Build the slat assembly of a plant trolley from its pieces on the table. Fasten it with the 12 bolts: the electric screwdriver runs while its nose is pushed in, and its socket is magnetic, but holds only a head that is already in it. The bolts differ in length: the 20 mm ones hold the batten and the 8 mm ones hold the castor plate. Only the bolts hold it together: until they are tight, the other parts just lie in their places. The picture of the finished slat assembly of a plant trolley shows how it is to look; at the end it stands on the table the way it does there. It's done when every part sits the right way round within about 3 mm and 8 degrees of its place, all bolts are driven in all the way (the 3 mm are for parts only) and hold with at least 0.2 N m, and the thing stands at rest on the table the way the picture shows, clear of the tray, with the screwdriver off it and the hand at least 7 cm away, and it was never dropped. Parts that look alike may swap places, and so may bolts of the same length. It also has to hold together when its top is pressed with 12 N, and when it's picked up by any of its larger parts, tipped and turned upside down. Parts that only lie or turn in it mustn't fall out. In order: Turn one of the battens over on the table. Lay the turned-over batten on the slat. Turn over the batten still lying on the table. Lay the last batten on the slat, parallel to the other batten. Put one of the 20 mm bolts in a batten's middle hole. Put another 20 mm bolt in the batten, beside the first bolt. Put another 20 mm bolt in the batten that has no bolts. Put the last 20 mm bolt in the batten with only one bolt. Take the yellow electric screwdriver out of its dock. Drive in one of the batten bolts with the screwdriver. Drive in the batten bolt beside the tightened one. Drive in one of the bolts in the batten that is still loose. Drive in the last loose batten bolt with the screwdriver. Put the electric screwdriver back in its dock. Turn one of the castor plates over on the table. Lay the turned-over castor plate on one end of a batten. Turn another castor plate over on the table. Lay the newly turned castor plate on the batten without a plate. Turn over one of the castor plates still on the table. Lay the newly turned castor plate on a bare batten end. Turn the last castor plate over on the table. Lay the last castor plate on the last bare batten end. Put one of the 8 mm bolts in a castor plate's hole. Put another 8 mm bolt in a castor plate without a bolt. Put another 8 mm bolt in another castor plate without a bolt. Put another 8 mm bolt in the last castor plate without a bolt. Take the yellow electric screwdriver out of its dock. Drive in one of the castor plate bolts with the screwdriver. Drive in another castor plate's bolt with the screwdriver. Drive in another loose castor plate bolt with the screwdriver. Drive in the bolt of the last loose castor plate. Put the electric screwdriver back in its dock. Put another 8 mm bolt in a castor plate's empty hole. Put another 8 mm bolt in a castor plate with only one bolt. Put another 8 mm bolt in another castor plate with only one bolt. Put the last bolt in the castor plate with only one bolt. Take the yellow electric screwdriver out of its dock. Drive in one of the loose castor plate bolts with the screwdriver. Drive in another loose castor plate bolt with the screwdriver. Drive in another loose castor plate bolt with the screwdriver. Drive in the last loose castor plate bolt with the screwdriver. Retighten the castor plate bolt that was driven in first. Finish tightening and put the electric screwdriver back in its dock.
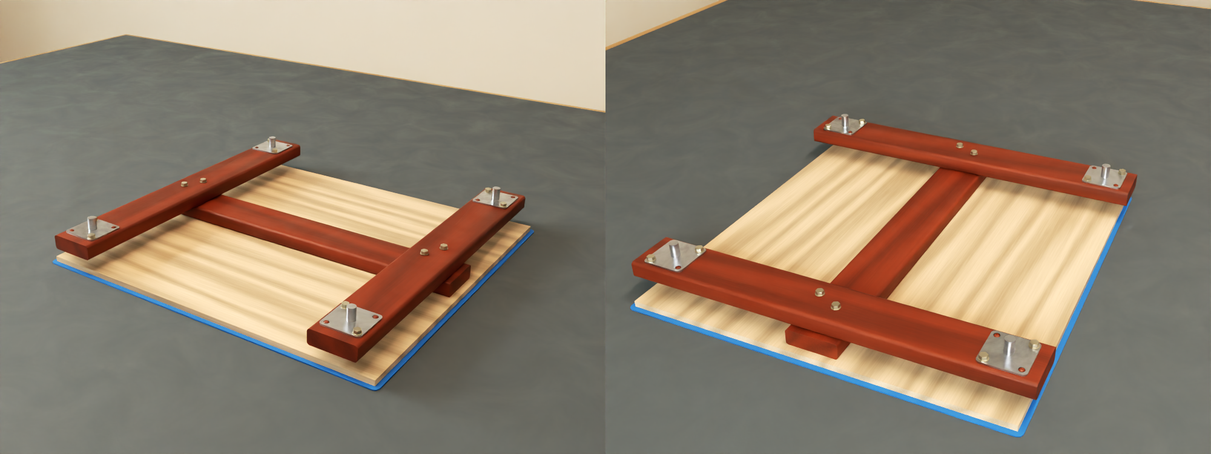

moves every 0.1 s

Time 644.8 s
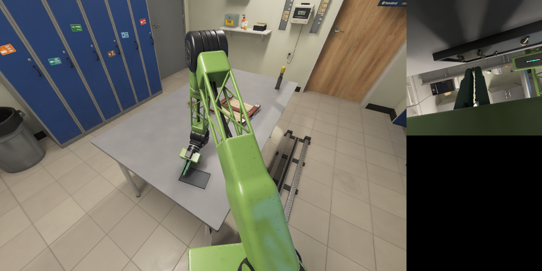C543 R473683369464545418591499460006e504542398 E495542

R501510501
R501506500
R500503499
hold
R500500500
